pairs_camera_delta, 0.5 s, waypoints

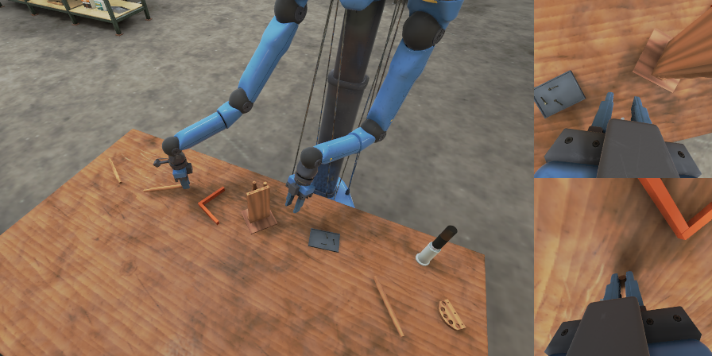R -356 28 1209, 1 66 75, 17 74 -65, 13. L 100 109 1068, -23 80 56, -65 -55 52, 34. Base. Camera 1724, -1 -65 -76

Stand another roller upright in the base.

R: position x=+51 y=-25 z=-86 rotation rx=-0.9 ry=+30.1 rz=+9.7 grip=-13 | L: position x=-28 y=-32 z=+7 rotation rx=-6.2 ry=+9.0 rz=+29.7 grip=+1 | base forward=+0 left=+0 turn_left=+0.0
